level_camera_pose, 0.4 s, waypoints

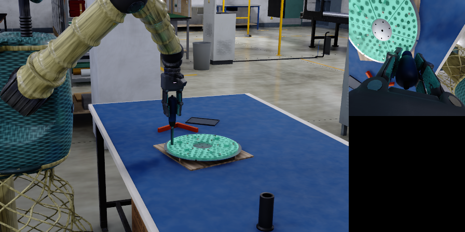R -7 472 1732, 0 100 1, -96 0 -28, 34. Base. Camera 646, 0 27 96, 100 0 0
R498618683500600501404500472034 B500500500

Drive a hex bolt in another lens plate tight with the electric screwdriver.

R498618683500600501404500472024
